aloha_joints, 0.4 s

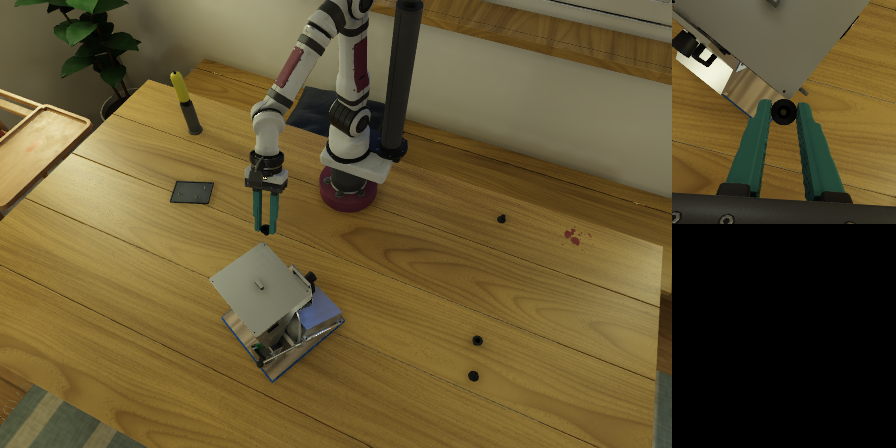R joints 19 -6 134 17 35 122, 334 -59 224, 44 9 -89, 17 -98 -1, 23. Camera 768 315 1054, -51 -23 -83, -41 91 -1
[0.336, -0.097, 2.336, 0.290, 0.619, 2.123, 0.28]

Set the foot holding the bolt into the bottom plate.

[0.311, -0.057, 2.306, 0.291, 0.598, 2.154, 0.00]
